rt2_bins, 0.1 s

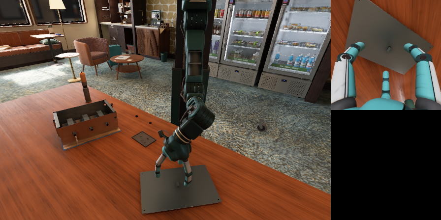R 564 -34 95, 0 0 -100, -28 96 0, 103, tips 0 -65 157, 50 29 158, -50 29 158. Base. Camera 1019 -18 616, -86 -11 -50, -13 99 1

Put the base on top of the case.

0 127 129 126 128 128 128 186 128 134 126 121 124 124 135 124 124 128 128 128
